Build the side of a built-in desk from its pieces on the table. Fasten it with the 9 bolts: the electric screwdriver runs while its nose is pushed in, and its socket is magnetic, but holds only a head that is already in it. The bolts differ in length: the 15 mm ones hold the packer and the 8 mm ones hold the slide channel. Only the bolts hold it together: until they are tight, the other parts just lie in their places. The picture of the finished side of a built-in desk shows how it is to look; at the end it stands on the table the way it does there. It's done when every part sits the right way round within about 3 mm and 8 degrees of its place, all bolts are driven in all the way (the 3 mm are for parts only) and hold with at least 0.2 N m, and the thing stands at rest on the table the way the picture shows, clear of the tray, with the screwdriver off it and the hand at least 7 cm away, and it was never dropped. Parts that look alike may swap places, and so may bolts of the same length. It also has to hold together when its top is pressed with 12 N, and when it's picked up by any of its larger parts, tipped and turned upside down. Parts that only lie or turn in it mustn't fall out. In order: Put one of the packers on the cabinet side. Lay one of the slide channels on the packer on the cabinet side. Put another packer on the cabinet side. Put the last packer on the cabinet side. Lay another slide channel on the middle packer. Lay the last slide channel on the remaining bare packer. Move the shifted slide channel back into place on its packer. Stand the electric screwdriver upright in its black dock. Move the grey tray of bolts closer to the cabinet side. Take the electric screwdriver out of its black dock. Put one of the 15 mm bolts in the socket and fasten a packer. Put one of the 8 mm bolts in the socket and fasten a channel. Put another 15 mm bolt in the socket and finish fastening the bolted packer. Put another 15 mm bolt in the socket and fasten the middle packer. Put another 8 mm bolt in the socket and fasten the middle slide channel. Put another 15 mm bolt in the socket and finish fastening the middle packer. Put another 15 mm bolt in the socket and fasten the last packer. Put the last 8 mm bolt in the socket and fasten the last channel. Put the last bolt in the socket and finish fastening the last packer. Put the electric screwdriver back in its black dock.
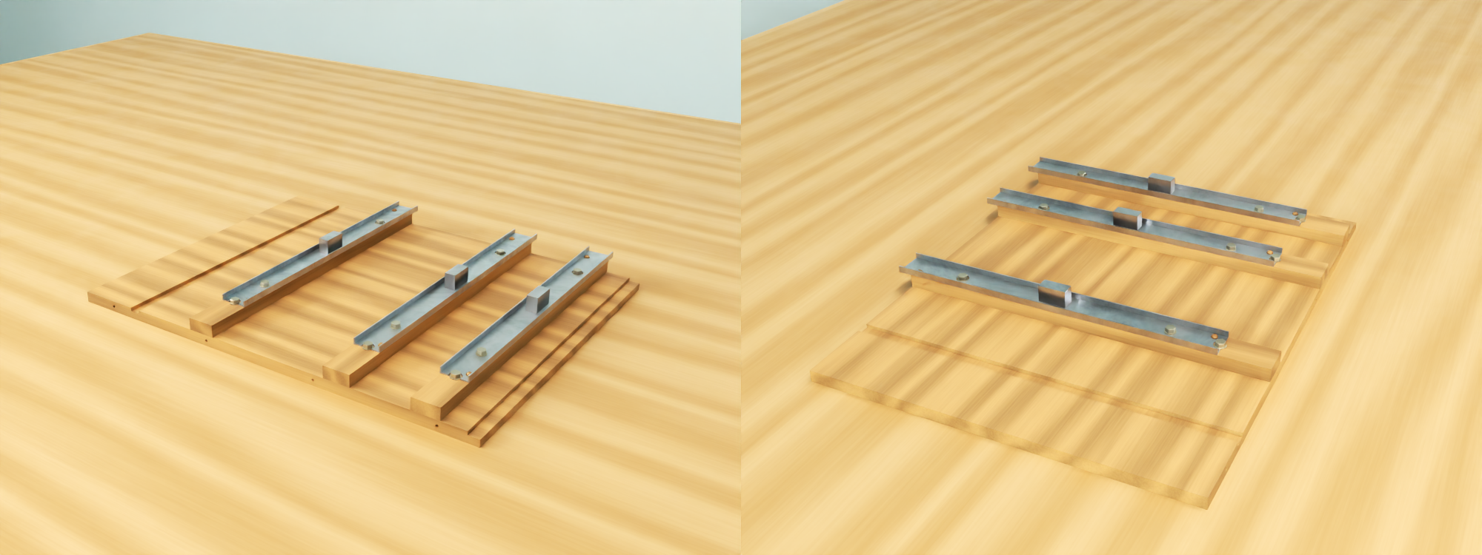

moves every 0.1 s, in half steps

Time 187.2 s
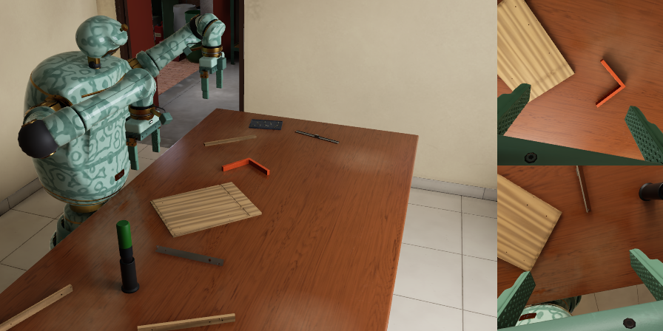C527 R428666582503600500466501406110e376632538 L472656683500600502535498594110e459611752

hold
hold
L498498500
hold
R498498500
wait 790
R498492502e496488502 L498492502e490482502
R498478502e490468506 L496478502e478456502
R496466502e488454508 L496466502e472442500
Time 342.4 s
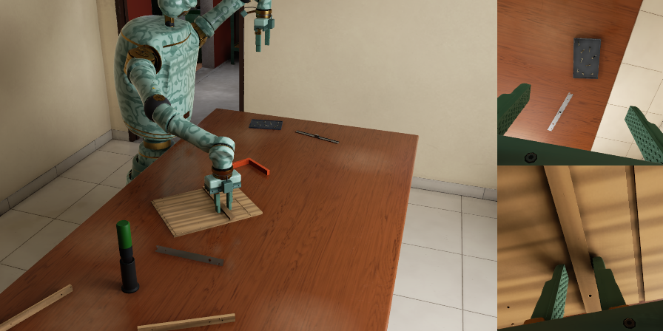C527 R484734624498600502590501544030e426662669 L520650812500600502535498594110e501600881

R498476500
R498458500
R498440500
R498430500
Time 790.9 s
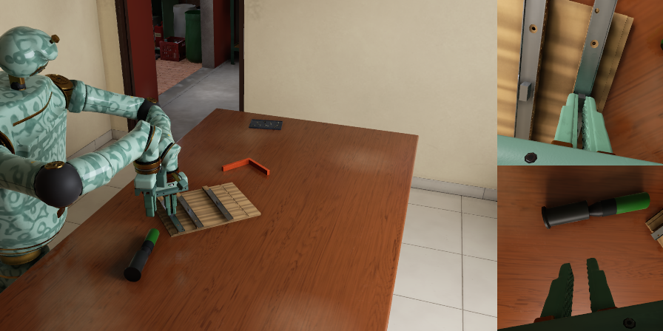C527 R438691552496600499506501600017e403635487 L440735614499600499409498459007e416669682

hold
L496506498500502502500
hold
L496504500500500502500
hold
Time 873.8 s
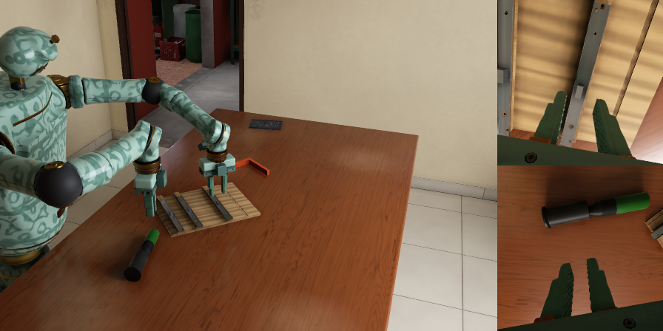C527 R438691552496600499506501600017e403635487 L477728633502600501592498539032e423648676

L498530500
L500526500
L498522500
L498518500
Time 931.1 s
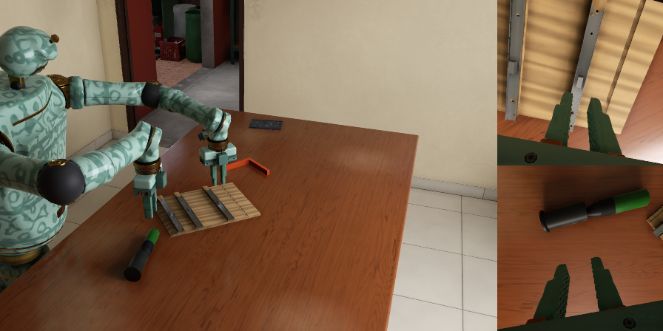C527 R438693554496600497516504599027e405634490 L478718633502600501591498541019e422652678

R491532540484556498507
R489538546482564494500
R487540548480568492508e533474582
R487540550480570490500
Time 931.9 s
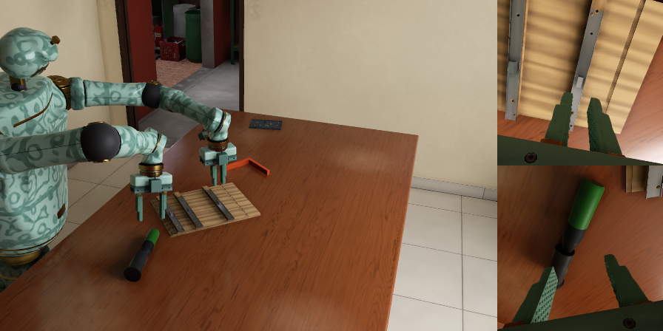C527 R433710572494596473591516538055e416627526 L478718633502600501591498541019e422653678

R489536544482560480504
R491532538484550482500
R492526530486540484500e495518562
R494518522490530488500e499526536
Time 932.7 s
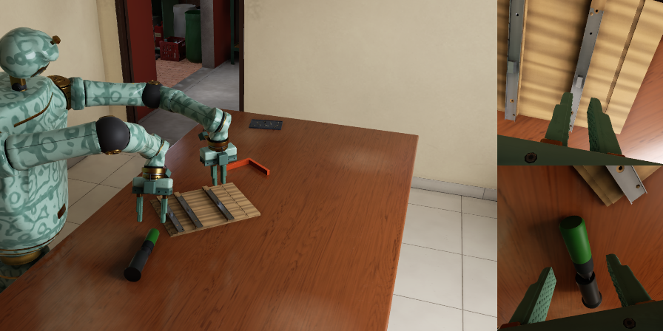C527 R430718582494592461599502490059e416633546 L479718633502600501591498541019e422653678

R498500500500500500500
hold
hold
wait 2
R500498498500500500503
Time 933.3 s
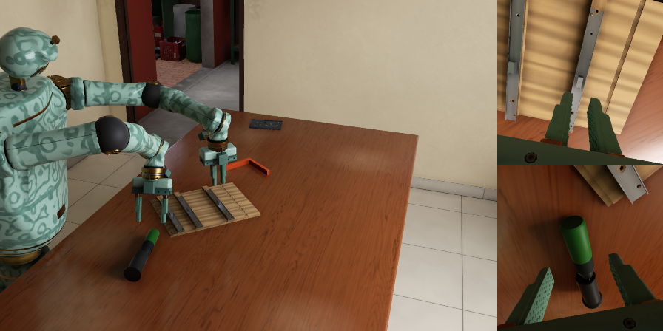C527 R430718582494592461599502490064e416633546 L478718633502600501591498541019e422653678

hold
R498500500500500500495
hold
hold
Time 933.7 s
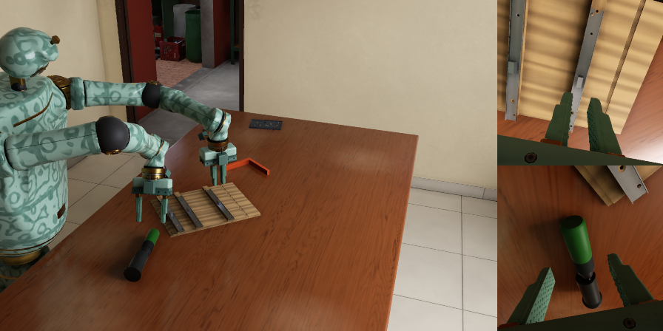C527 R430718582494592461599502490062e416633546 L478718633502600501591498541019e422653678

R500498500
hold
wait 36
R498502498
R498514494e504522488
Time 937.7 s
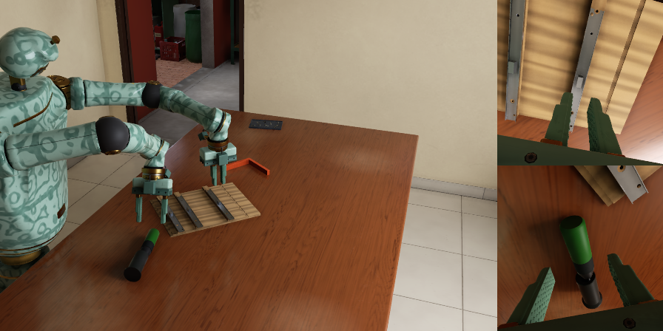C527 R430719582494592461599502490062e416633546 L478718633502600501591498541019e422653678

R498528488e506538480
R498538482
R496540480500502500500
R496536482
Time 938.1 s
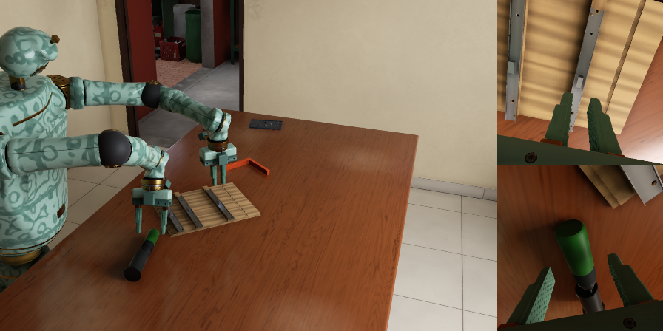C527 R430727578494592461599502489062e417640543 L478718633502600501591498541019e422652678

R496530486
R498524488
R498520490
R498516492
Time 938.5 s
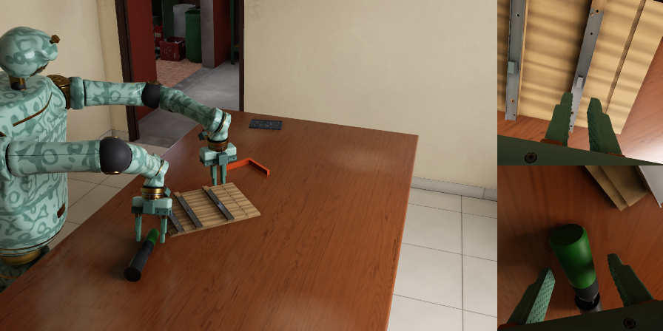C527 R430732576494592461599502489062e418644541 L478718633502600501591498541019e422652678

R498512494
R498508496
R498506496
R498502498
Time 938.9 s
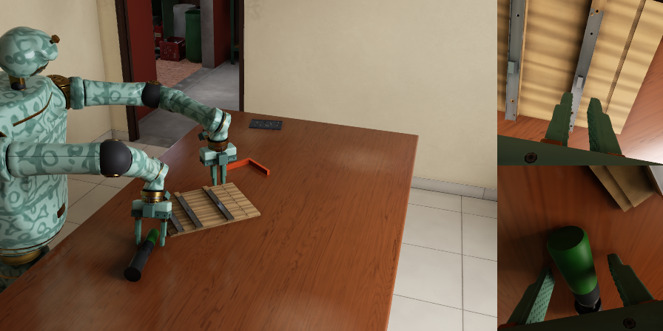C527 R429734575494592461599502489062e418646540 L478718633502600501591498541019e422652678

hold
hold
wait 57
R500500500500500498460
R500500500500500498460
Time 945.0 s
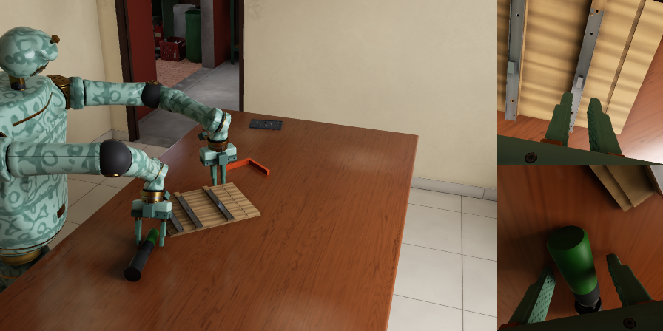C527 R429734575494592461599501489045e418646540 L478718633502600501591498541019e422652678

R498498500500500500460
R500498500500500500490
R500498500500500500490
R500498500500500500490
hold
R498498500
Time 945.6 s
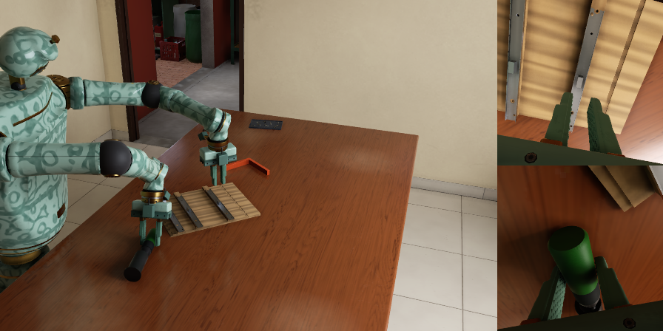C527 R429734575494592461599502488034e418646540 L478718633502600501591498541019e422652678

hold
R500496500502500500500
R500492500504500500500
R500490500506500498500
R498488498508500498500
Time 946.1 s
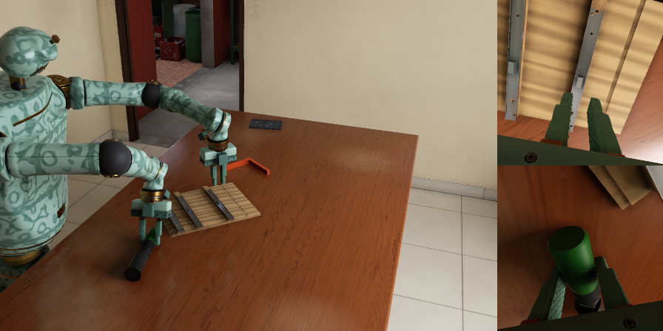C527 R429733575494593464599501488034e418645538 L478718633502600501591498541019e422652678

R498482498510500498500
R500476496512500498500
R502472494514500498500
R502468492516498498500
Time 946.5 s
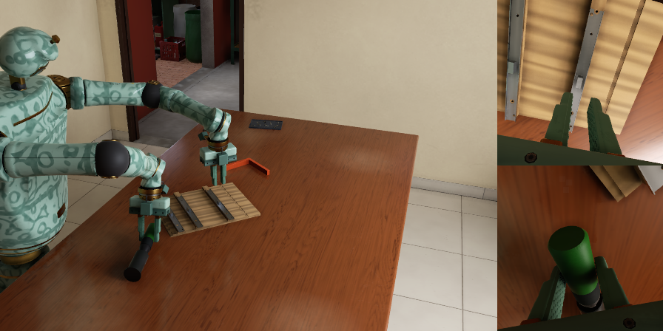C527 R429730575495596474599502488034e418642531 L478718633502600501591498541019e422652678

R500464490520498496500
R500460488522498496500
R500460486522498496500
R500460484522500496500
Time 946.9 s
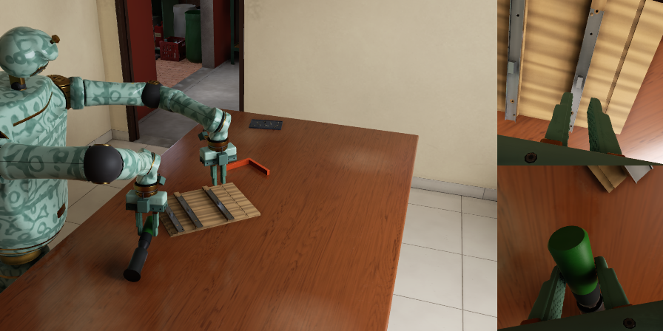C527 R429723573498599490599501489034e417639517 L478718633502600501591498541019e422652678

R498458480524500494500
R498458478524500494500
R496460476524500494500
R496462472524502494500
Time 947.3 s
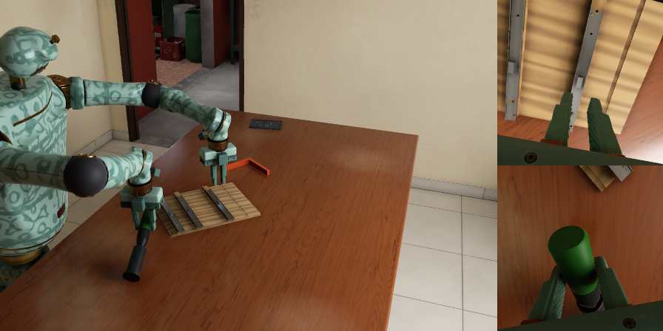C527 R428716569502599510599499488034e411638500 L478718633502600501591498541019e422652678

R496462468526502494500
R495464464528502496500
R495466462528502494500
R495470460526502494500
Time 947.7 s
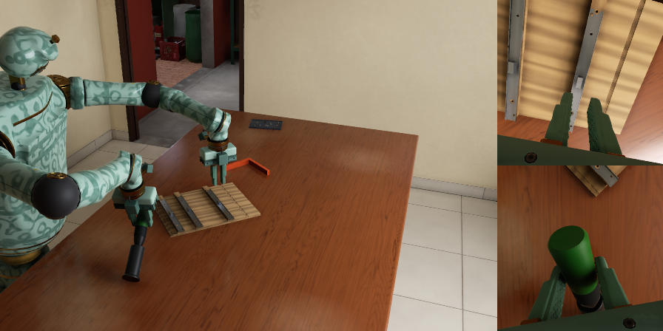C527 R428709563507594532599498487034e400640482 L478718633502600501591498541019e422652678

R495470460528504496500
R495474458528504496500
R495476456528504494500
R495478456528504494500
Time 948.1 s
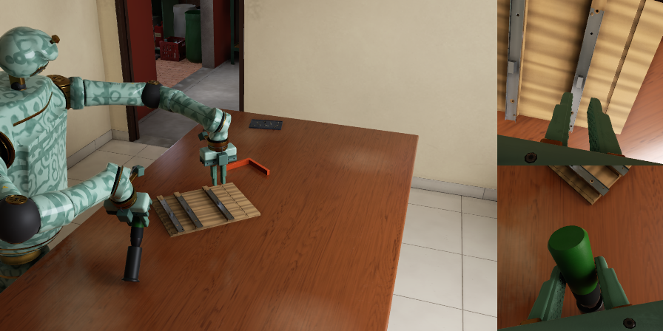C527 R427704555511584553599497484034e384645468 L478718633502600501591498541019e422652678

R495478456526506494500
R495480458524506494500
R495484460524506494500
R495486462526504496500
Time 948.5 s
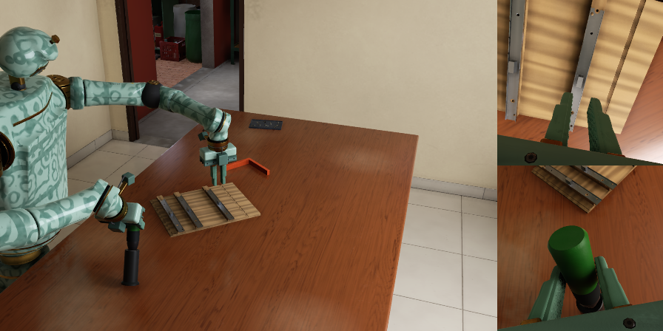C527 R425701546517572568598496479034e368648459 L478718633502600501591498541019e422652678

R495488462526504496500
R494492466526506496500
R494494468526506496500
R494496470524506496500
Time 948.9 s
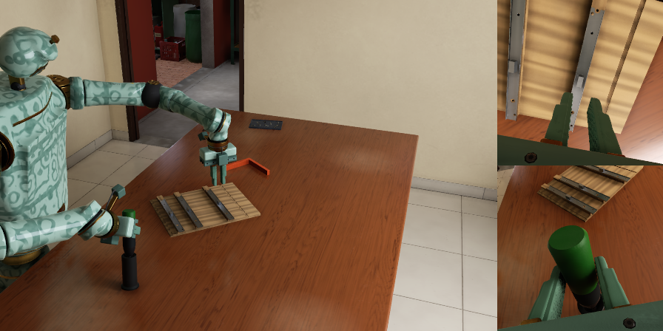C527 R424699538522557579597498475034e355649456 L478718633502600501591498541019e422652678

R494498474522504496500
R496500482520504496500
R498500484516504498500
R498502488514504500500
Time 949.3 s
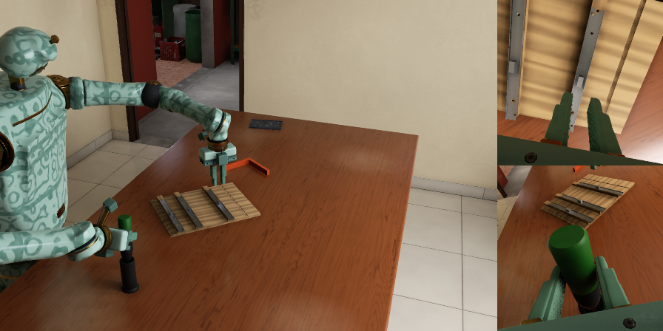C527 R424699532526545585596499472034e349649455 L478718633502600501591498541019e422652678

R498500488510502500500
R498498488508502498500
R498498492506502498500
R498498496
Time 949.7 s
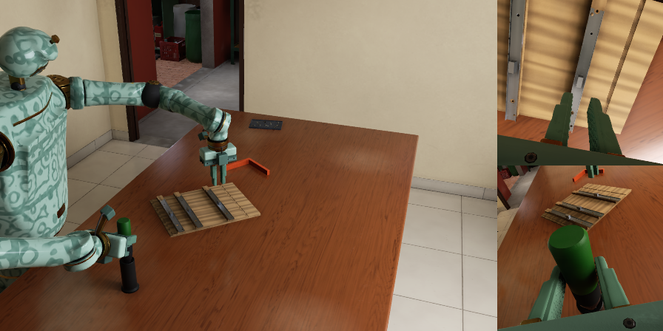C527 R424699530528539588595500470034e347649455 L478718633502600501591498541019e422652678

R498498498
hold
R498498498500500500500
hold
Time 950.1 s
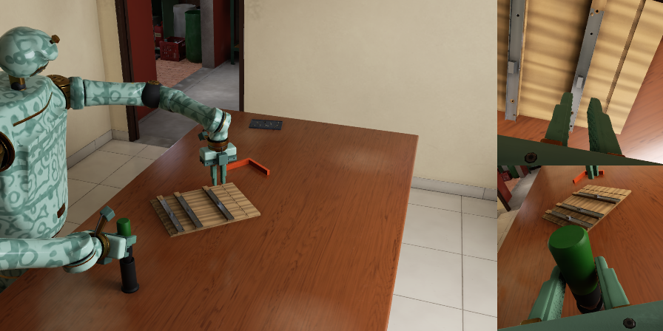C527 R424699530528538588595501470034e347649455 L478718633502600501591498541019e422652678

hold
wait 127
R498498498500500500500
R498498498502500498500
R498500498504500498500
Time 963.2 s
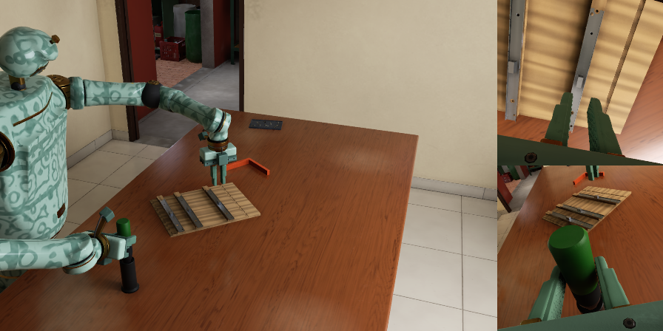C527 R423699530528537589595500470034e347649454 L478718633502600501591498541019e422652678

R498502500504500498500e496516502
R498504500504500500500 Le502494498
R498504498
R500500498 L498496500500500500500
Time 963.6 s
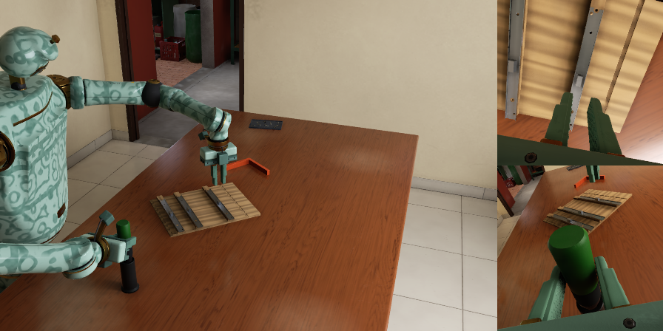C527 R423700530528535590595501470034e347651455 L478717633502600501591498541019e422651678

R498504500
hold
R500502498 L500498500
hold
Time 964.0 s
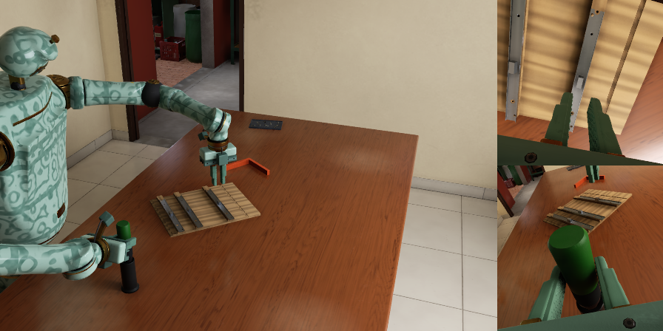C527 R423701530528535590595501470034e347651455 L478718633502600501591498541019e422652678

hold
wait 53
R500502500498500498536
hold
hold
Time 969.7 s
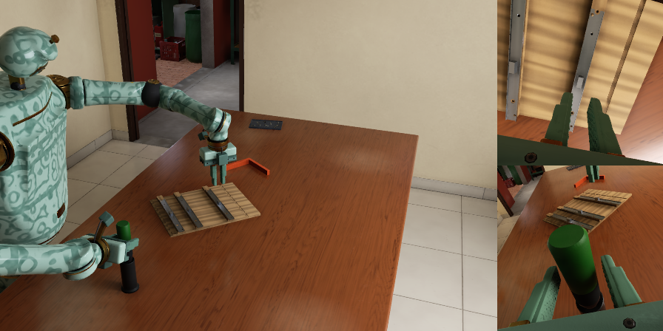C527 R423701530528535589595501470064e347652455 L478718633502600501591498541019e422652678

R498498500500500500500
hold
R498492500494500502500
R498480500486500504500
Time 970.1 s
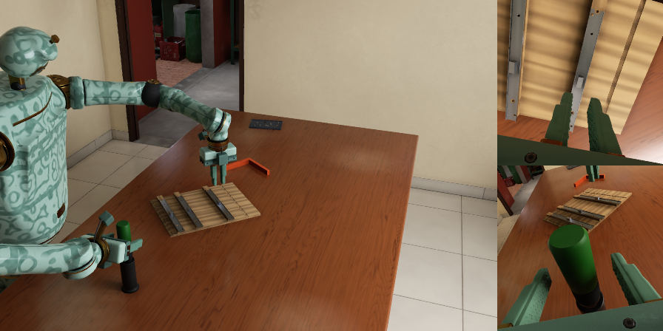C527 R423701530528536589595501470070e346651455 L478718633502600501591498541019e422652678

R498466500478500508500
R496456498468500512500
R496454496460500513500
R498460496454500515500
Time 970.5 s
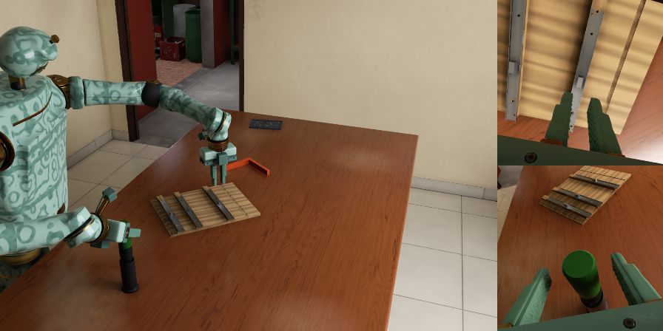C527 R423692529524557579595501470070e346647454 L478718633502600501591498541019e422652678

R500466496452500515500
R500470494452500515500e562514511
R498472492452500515500
R496474492452500517500
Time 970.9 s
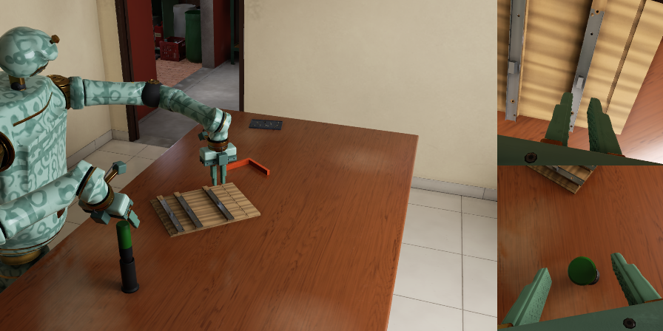C527 R423684528516583553595501470070e358649456 L478718633501600501591498541019e422652678

R496472494452500517500
R496472494454500517500
R496474494456500515500
R496476494460498513500
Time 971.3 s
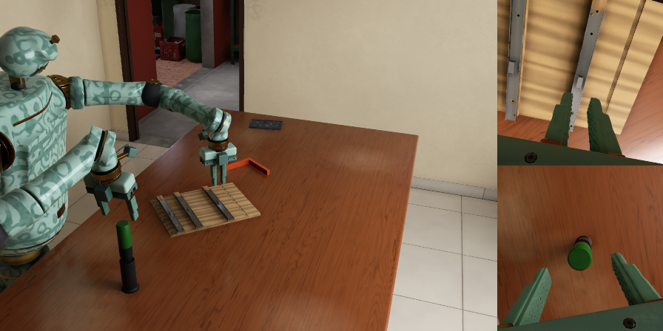C527 R422678526506597523595501468070e375645463 L478718633502600501591498541019e422652678

R496480496468498512500
R496484498476500510500
R496490498486500506500
hold
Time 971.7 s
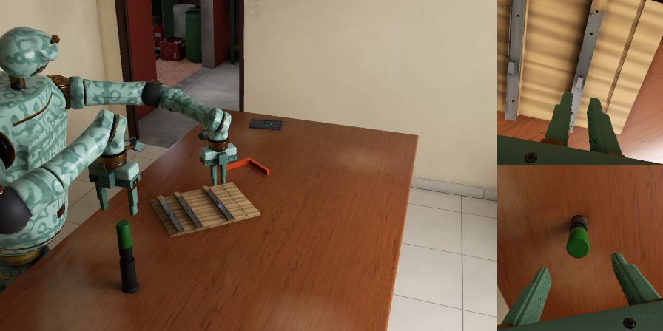C527 R422674525500600504595501468070e383638467 L478718633502600501591498541019e422652678

hold
hold
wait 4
R498498500498500500500
hold
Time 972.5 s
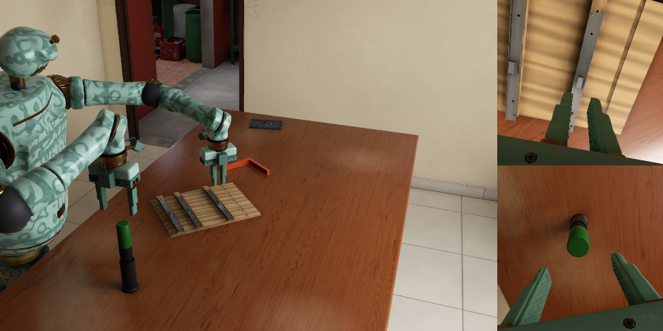C527 R422674525500600504595501469070e384637468 L478718633502600501591498541019e422652678

hold
hold
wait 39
B500501500
B501506499
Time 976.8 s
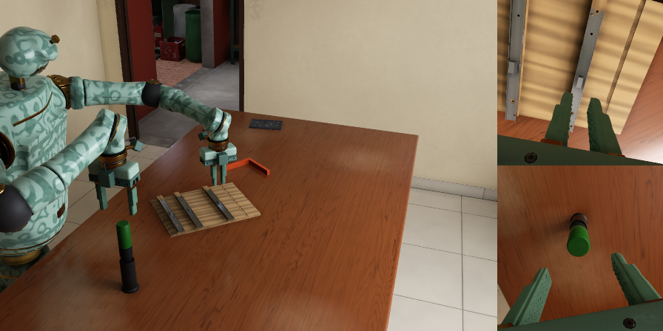C527 R422674525500600503595501469070e384637468 L478718633502600501591498541019e422652678

B503514498
B505522497
B506529496
R500500502 B508536495
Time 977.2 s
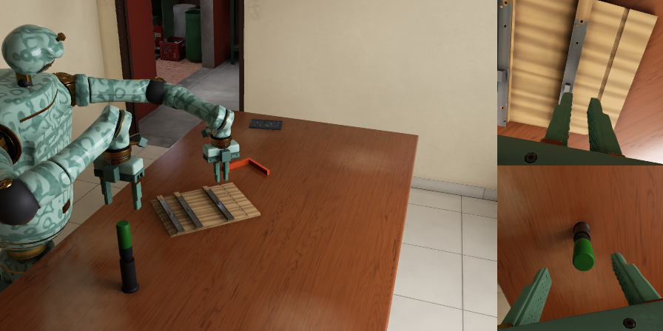C527 R424674533500600504595501468070e385637476 L481718640502600502592498540019e425652686

B509543494
B510549493
B512554492
B513559491
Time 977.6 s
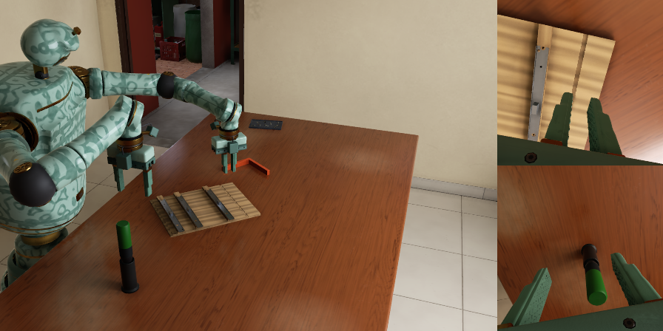C527 R428674551500600503594501466070e389637495 L488717657502600501592498538019e433652703

B513564491
B514567491
B515569491
B515570490
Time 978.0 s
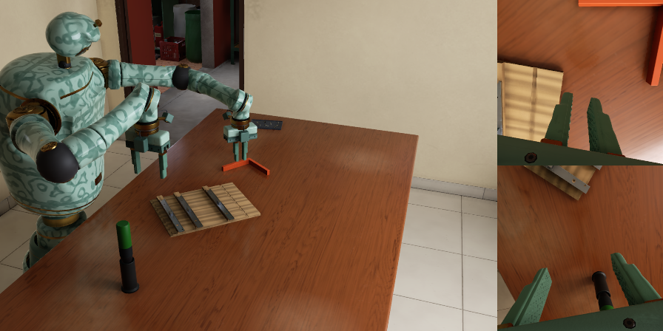C527 R435674576500600503593501463070e394637521 L498718681502600501593498536019e444652728

B516570490
B516570490
B515569490
B514567490
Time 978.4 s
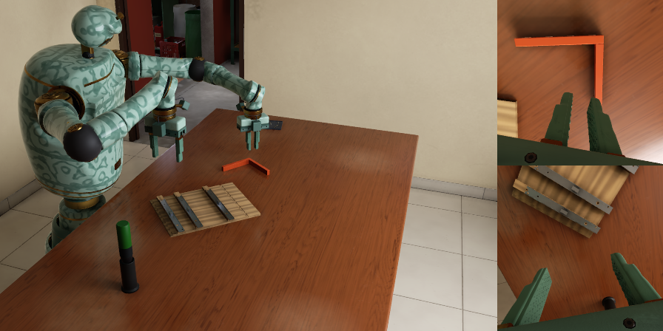C527 R444674602500600503592501461070e400637548 L509718705502600501594498533019e457652754

B513564491
B513561492
B512556492
B511550493
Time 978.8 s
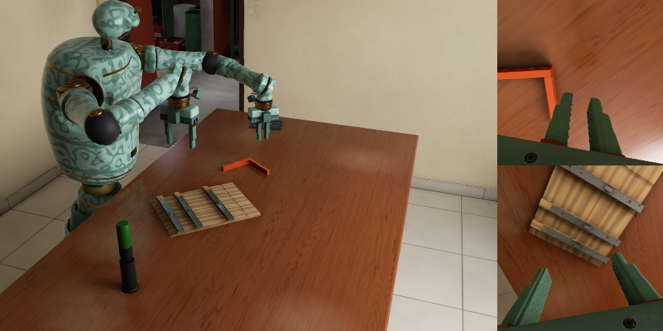C527 R451674625500600503591501458070e407637572 L519718726502600501595498530019e468652776

B509544494
B508538495
B507531496
B505523497
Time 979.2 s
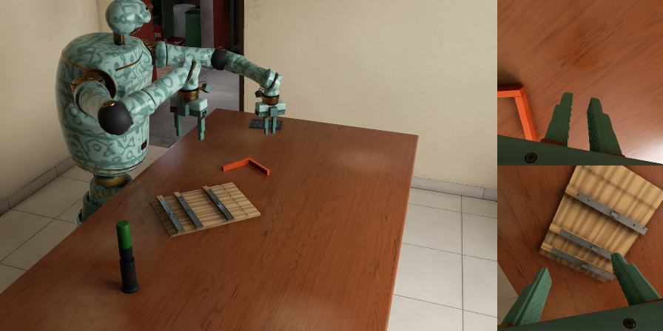C527 R456674639500600503590501457070e411637587 L526718739502600501596498529019e476652790

B503515498
B501507499
hold
hold
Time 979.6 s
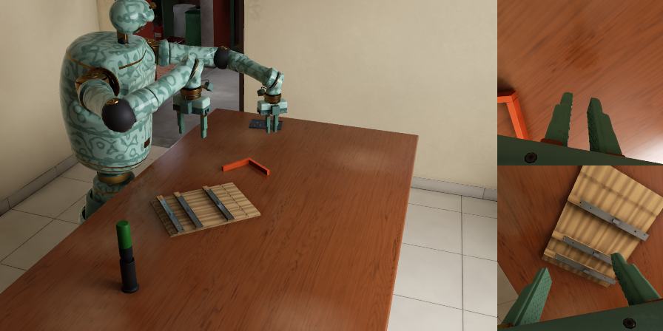C527 R458674642500600503590501456070e412637590 L528718742502600501596498528019e477652794

hold
hold
hold
hold
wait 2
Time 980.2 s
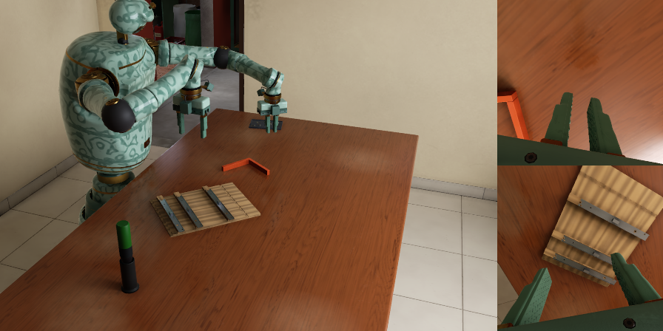C527 R457674642500600503590501456070e412637590 L528718742502600501596498528019e477652793

hold
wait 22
L498498500500500500505
L498498512500510500500
L498498530500522500515
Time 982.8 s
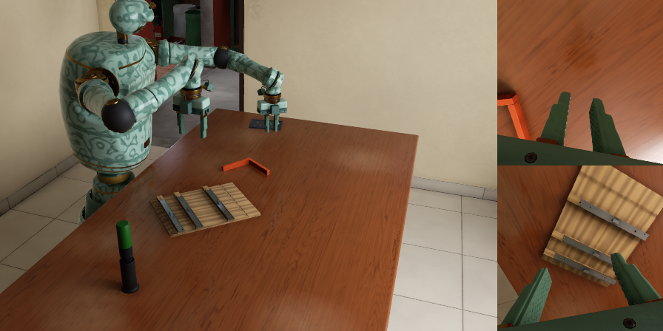C527 R458674642500600503590501456070e412637590 L528717744502600501597498524035e477652794

L497500554500538500500
L497502572500554500513
L497500586500568500500
L495498596500574500513
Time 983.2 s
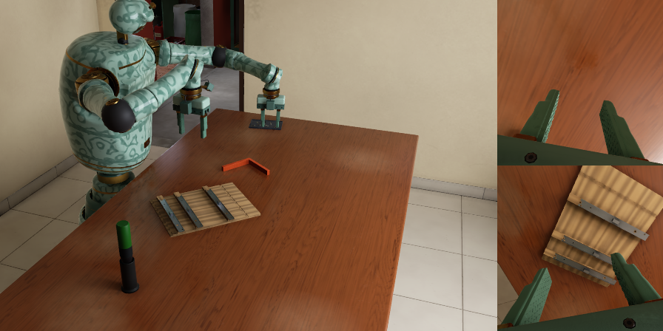C527 R458674642500600503590501456070e412637590 L527718759502600500598498481060e474654806

L495498600500576500500
L495500602500578500513
L495500602500578500500
L497502602500576500513
